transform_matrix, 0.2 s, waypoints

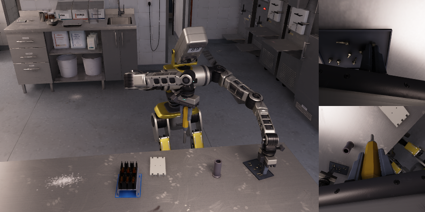R 455 -142 1105, 0 0 -100, -78 -63 0, 28. L 595 266 775, 0 0 -100, 99 -15 0, 3. Base. Camera 1615 -610 1864, -84 24 -49, 28 96 0
right matrix: 0.630 -0.777 0.001 0.455 -0.777 -0.630 -0.003 -0.142 0.003 0.001 -1.000 1.105; gripper: 0.028
left matrix: 0.149 0.989 0.004 0.595 0.989 -0.149 -0.002 0.266 -0.001 0.004 -1.000 0.775; gripper: 0.003
base: 0.000 0.000 0.000

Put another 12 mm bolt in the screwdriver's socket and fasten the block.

right matrix: 0.630 -0.777 0.003 0.455 -0.777 -0.630 -0.005 -0.142 0.006 0.001 -1.000 1.100; gripper: 0.000
left matrix: 0.166 0.986 0.003 0.595 0.986 -0.166 -0.011 0.264 -0.010 0.005 -1.000 0.785; gripper: 0.000
